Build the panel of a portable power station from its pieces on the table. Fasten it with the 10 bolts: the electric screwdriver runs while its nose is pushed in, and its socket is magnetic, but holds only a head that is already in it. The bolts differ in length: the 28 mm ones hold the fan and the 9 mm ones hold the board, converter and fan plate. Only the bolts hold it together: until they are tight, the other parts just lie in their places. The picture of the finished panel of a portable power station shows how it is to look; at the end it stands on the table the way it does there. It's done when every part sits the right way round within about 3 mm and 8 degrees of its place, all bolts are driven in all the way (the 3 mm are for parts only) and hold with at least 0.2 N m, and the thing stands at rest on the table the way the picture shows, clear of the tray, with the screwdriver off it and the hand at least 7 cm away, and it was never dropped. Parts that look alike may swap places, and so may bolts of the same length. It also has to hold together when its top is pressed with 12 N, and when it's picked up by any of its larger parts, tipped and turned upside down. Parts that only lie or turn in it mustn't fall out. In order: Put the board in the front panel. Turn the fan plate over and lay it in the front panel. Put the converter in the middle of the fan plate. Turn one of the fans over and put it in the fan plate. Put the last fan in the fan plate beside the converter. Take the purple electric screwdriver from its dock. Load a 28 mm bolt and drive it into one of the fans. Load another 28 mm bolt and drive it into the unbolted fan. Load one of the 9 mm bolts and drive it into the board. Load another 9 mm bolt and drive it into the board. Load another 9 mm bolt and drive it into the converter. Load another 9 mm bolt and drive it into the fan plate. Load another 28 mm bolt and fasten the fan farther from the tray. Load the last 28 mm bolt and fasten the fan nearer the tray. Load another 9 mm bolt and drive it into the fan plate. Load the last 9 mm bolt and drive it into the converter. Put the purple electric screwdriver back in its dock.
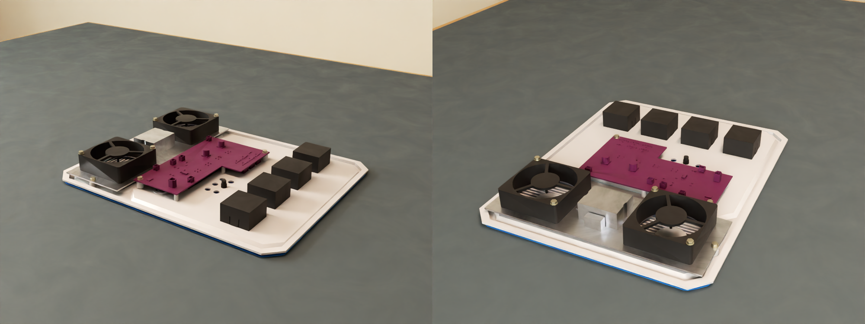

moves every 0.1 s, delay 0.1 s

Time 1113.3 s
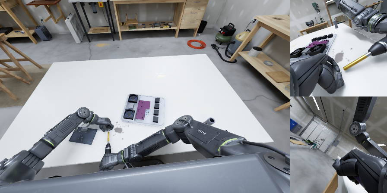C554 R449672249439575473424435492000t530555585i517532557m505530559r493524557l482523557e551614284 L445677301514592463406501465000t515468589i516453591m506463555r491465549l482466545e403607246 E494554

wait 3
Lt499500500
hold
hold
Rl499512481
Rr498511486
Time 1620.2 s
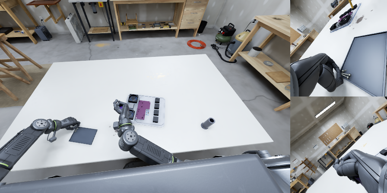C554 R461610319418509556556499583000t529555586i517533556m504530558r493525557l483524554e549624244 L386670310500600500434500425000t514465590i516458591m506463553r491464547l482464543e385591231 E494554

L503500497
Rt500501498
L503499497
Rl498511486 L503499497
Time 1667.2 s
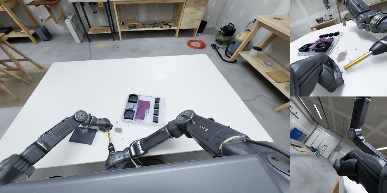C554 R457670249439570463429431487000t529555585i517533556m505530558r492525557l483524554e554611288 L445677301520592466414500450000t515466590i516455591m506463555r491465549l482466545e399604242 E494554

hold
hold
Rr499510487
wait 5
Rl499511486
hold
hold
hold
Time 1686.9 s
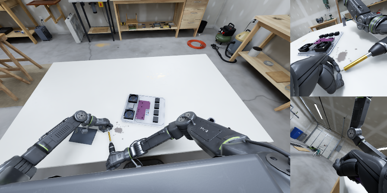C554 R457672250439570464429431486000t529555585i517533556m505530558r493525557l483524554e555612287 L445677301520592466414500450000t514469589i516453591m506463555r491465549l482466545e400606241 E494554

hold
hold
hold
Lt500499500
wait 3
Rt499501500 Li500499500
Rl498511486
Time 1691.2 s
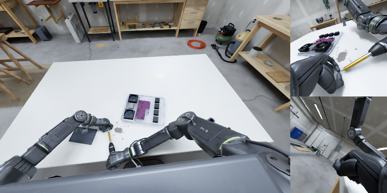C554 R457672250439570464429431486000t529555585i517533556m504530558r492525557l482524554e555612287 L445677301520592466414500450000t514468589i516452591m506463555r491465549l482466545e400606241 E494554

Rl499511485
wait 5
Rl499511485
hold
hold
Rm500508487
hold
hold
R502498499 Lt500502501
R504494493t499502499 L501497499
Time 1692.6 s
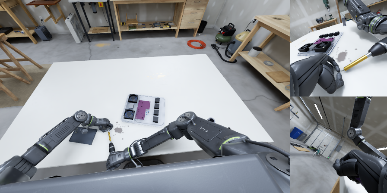C554 R457672250439570464429431486000t529555585i517533556m505530558r493525557l482524554e555612287 L445677301520592466414500450000t514468589i516452591m506463555r491465549l482466545e400606241 E494554

R508487486500501501500 L501493499t499503501i499499500
R513475483497504502500r499510487 L501488500
R516466484494507504500 L501485501t500501500i499498500m500500502r500500502l500500501
R514470489494507503500e530503494 L501488502m500500505l500500502
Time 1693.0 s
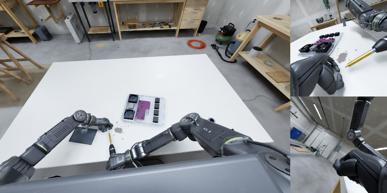C554 R459668246437569464430430489000t529555585i517533556m505530558r493525557l483524554e559613286 L445675301520592466414500450001t513471590i516451591m506463555r491465549l482466545e400605241 E494554

R510480494e513496503 Lt501501500r501502503l500500503
Re495490513 Lm499500505r500501504
Re485486519 Li500499501r500501503
R502490502497503502500 L500496502l500500501
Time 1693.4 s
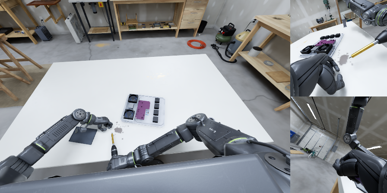C554 R461661244434566464431428496000t529555585i517533556m505530558r493525557l483524554e565613286 L444673302520592466414500450002t514471590i515450591m505463561r492466553l481466548e398604241 E494554

R505476506493508504500t500501499 L501490506m500500501r500500502
R503466512489513506500 L501484511
R499462518486517508500 L502481515l501500501
R493465524484518508500 L503480520501500500500
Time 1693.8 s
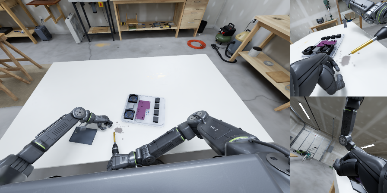C554 R457649250428560465434426508000t529555585i517533556m505530558r493525557l483524554e563606289 L440665307520592466413500451003t514472590i515449592m505464562r491466555l481466548e393599246 E494554

R489468528484518509500 L504482523502500500500
R487469531484518509500 L508484525504500500500l500501501
R487470534484519509500 L512487525505500501500
R489471535484519508500e504510485 L515490525507500501500
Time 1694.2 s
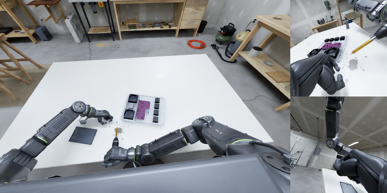C554 R458644255418548469444424532000t529555585i517533556m505530558r493525557l483524554e572614283 L446665311520593468414502450003t514472590i515449592m505464562r491466556l482466549e399603246 E494554

R490471538484519508500t499501500 L517491525508500501500
R492472540484519508500 L518493525508501501500
R493473542484519509500 L519493525508501501500
R494473544483519509500 L519494524508501501500
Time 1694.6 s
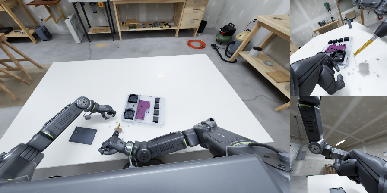C554 R454635267409536479459428556000t529555586i517533556m505530558r493525557l483524554e573616279 L450662319519595475413504450003t514472590i515449592m505464562r491466556l482467550e402604251 E494554

R496473546483519509500e496507489 L519494524509500501500
R498474548483519508500 L519494524509500501500
R500475550484519508500l499511486 L519494524509500501500
R502477551484519508500 L519494524508501500500
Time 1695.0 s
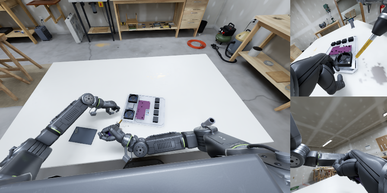C554 R452627282403525491477437574000t529555586i517533556m505530558r493525557l483524554e573619275 L456661327518597483413508451003t514472590i515449592m505464562r491466556l482467550e406605255 E494554

R504478553484519508500e492504495 L519494524508501500500
R506480554484519508500 L519494524508501500500
R508481555483519508500i500506493 L519494524509500501500
R510482556483519508500 L518494523509500501500
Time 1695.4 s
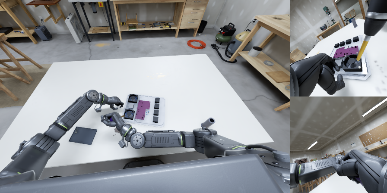C554 R453620299402516507498450587000t529555586i517533556m505530558r493525557l483524554e571620273 L461659335518598491412512453003t514472590i515449592m505464562r491466556l482467550e410606260 E494554

R511484556483519508500e488500503 L519493524509500501500
R513486557483519508500 L518494523508500501500
R515487557483519508500t499501499 L518495522507500501500
R518489557483519507500 L517496520507501501500
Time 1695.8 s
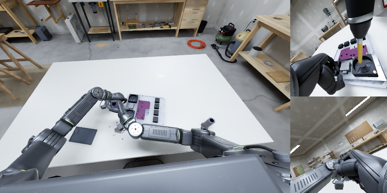C554 R456616317403510523519468593000t529555586i517533556m505530558r493525557l483524554e568620273 L466658343517599499412515454003t514472590i515449592m505464562r491466556l482467550e415607265 E494554

R520490556483519507500e488494513 L515498517506501501500
R520493552484518507500 L513501515506500501500
R519496548486517507500m499508487 L510504511
R516501538489514505500e490496509 L507507507503500500500
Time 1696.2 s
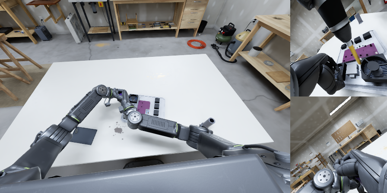C554 R462613335408508539538487591000t529555585i517533556m505530558r493525557l483524554e564619276 L471658349516599505412517456003t514472590i515449592m505464562r491466556l482467550e419607269 E494554

R512507526492510503500 L504508504502500500500
R507511515i500505492 L503509502
R504513507 L501508500
R502509502 L501507499
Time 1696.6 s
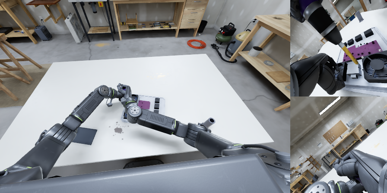C554 R465615343413508548548496588000t529555585i517533556m504530558r493525557l482524554e562619277 L472660351516598507412518456003t514472590i515449592m505464562r491466556l482467550e422607270 E494554

R501506500499501500500
hold
hold
R501499499499500499500
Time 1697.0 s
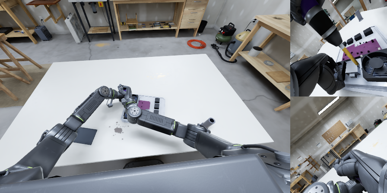C554 R466618344413508549549497587000t529555585i517533556m504530558r493525557l482524554e562619277 L472662351516598507412518456003t514472590i515449592m505464562r491466556l482467550e423608270 E494554

hold
hold
hold
hold
hold
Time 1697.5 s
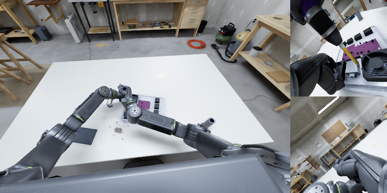C554 R466618344413509549549497587000t529555585i517533556m504530558r493525557l482524554e562619277 L472662351516598507412518456003t514472590i515449592m505464562r491466556l482467550e423608270 E494554

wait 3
Rt500501500
hold
hold
Rl498510485
Rm500508486
hold
Rt499501499
Rl499511485
hold
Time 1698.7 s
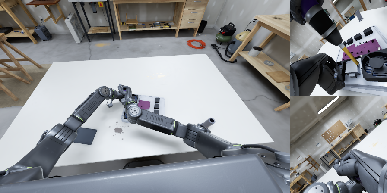C554 R466618344413509549548497587000t529555585i517533556m505530558r493525557l482524554e562619277 L472662351516598507412518456003t514472590i515449592m505464562r491466556l482467550e423608270 E494554

hold
Rt500501499
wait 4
Rl499511485
Rt499501499
hold
hold
Rm500508487
hold
hold
hold
Rt499501500
hold
hold
Rt500501500
hold
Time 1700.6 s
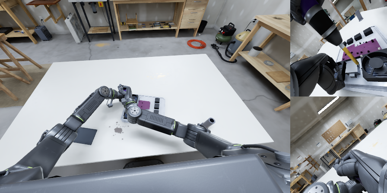C554 R466618344413509549548497587000t529555585i517533556m505530558r493525557l482524554e562619277 L472662351516598507412518456003t514472590i515449592m505464562r491466556l482467550e423608270 E494554

hold
hold
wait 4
Rt499501499
hold
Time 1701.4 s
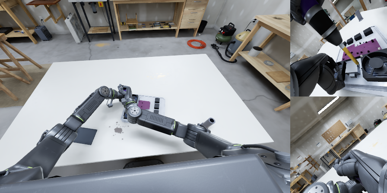C554 R466618344413509549548497587000t529555586i517533556m505530558r493525557l482524554e562619277 L472662351516598507412518456003t514472590i515449592m505464562r491466556l482467550e423608270 E494554

hold
hold
hold
Rr498510487
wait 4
Rr499510487
R501503499
R501508499
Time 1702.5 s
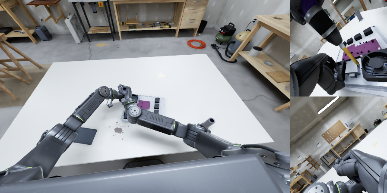C554 R466618344413509549548497587000t529555585i517533556m505530558r492525557l482524554e562619277 L472662351516598507412518456003t514472590i515449592m505464562r491466556l482467550e423608270 E494554

R501512499
R501512500
R501509500
hold
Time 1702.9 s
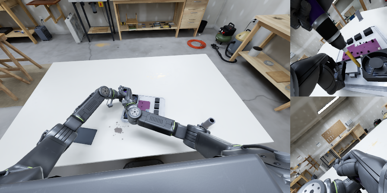C554 R466621344413509549548497587000t529555585i517533556m505530558r492525557l482524554e561619276 L472662351516598507412518456003t514472590i515449592m505464562r491466556l482467550e423608270 E494554

hold
hold
hold
hold
hold
hold
hold
hold
Rr499510487
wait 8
Rt500502499m499508487
hold
hold
Rt499501499
hold
hold
Rl498510485
hold
hold
hold
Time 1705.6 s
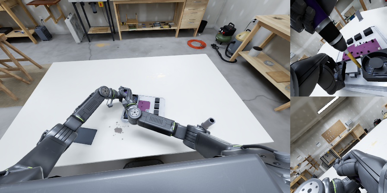C554 R466622344413509549548497587000t529555585i517533556m505530558r493525557l482524554e561620276 L472662351516598507412518456003t514472590i515449592m505464562r491466556l482467550e423608270 E494554

Rl499511485
Rm500508487
hold
hold
hold
Rl499511485
hold
hold
hold
Rt499501500
hold
hold
hold
hold
hold
Rt500501499
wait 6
R501500499
R501501499
hold
R501501499
R501501499
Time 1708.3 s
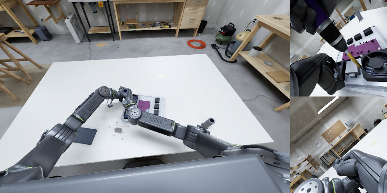C554 R466623344413509549548497587000t529555585i517533556m505530558r493525557l482524554e561620276 L472662351516598507412518456003t514472590i515449592m505464562r491466556l482467550e423608270 E494554

R501502499
R501502499
R501502499
R501502498
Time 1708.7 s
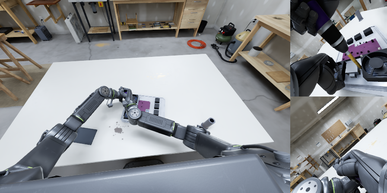C554 R466624344413509548548497587000t529555585i517533556m505530558r493525557l482524554e561620275 L472662351516598507412518456003t514472590i515449592m505464562r491466556l482467550e423608270 E494554

R500503498
R500504499
R500504499
R501499499
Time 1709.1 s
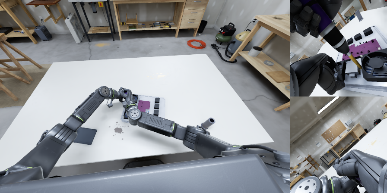C554 R466625344413509548548497587000t529555585i517533556m505530558r493525557l482524554e561620275 L472662351516598507412518456003t514472590i515449592m505464562r491466556l482467550e423608270 E494554

hold
hold
hold
hold
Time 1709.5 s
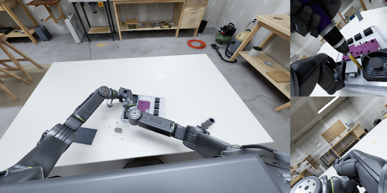C554 R466625344413510548548497587000t529555585i517533555m505530558r493525557l482524554e561620275 L472662351516598507412518456003t514472590i515449592m505464562r491466556l482467550e423608270 E494554

hold
hold
Rt499501500
hold
hold
Rt499501499
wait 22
Rt500502499
hold
hold
hold
hold
hold
hold
hold
Rt499501499
hold
hold
Rt499501500
hold
hold
hold
hold
hold
Rm499508487
R501500499
R501502499
R501504499
hold
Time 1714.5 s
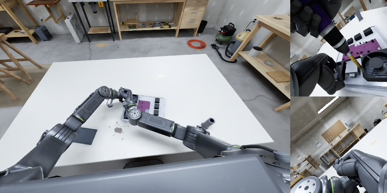C554 R466625344413509548548497587000t529555586i517533556m504530558r493525557l482524554e561620275 L472662351516598507412518456003t514472590i515449592m505464562r491466556l482467550e423608270 E494554

hold
hold
R501503499t500501499
hold
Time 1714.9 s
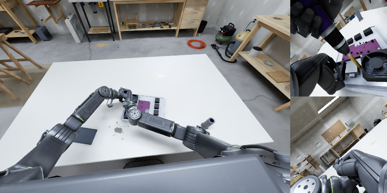C554 R466625345413510548548497587000t529555586i517533555m505530558r493525557l482524554e561620275 L472662351516598507412518456003t514472590i515449592m505464562r491466556l482467550e423608270 E494554

hold
Rt499501499
hold
hold
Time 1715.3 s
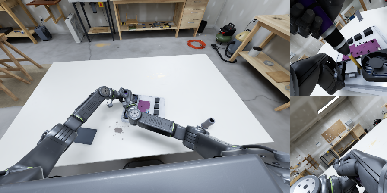C554 R466626345413510548548497587000t529555586i517533555m504530558r493525557l482524554e561620275 L472662351516598507412518456003t514472590i515449592m505464562r491466556l482467550e423608270 E494554

R501503499
hold
hold
hold
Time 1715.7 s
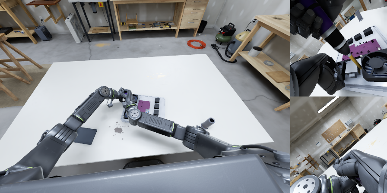C554 R466626345413510548548497587000t529555585i517533555m504530558r493525557l482524554e561620275 L472662351516598507412518456003t514472590i515449592m505464562r491466556l482467550e423608270 E494554

hold
hold
R502503499
Ri499506493
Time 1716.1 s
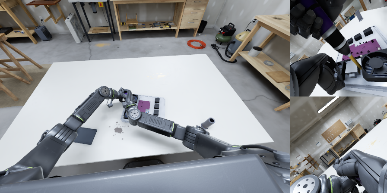C554 R465626345413510548548497588000t529555585i517533555m504530558r493525557l482524554e560620275 L472662351516598507412518456003t514472590i515449592m505464562r491466556l482467550e423608270 E494554

Rm500508487
hold
hold
hold
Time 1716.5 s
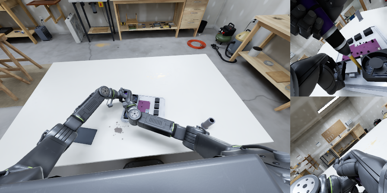C554 R466626345413510548548497588000t529555585i517533555m505530558r493525557l482524554e561620275 L472662351516598507412518456003t514472590i515449592m505464562r491466556l482467550e423608270 E494554

hold
R501503499
hold
hold
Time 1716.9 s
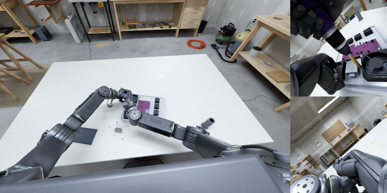C554 R466626345413510548548497588000t529555585i517533555m505530558r493525557l482524554e561620275 L472662351516598507412518456003t514472590i515449592m505464562r491466556l482467550e423608270 E494554

hold
hold
hold
hold
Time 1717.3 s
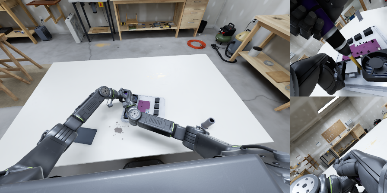C554 R466626345413510548548497588000t529555585i517533555m505530558r493525557l482524554e560620275 L472662351516598507412518456003t514472590i515449592m505464562r491466556l482467550e423608270 E494554

hold
R501503499
hold
hold
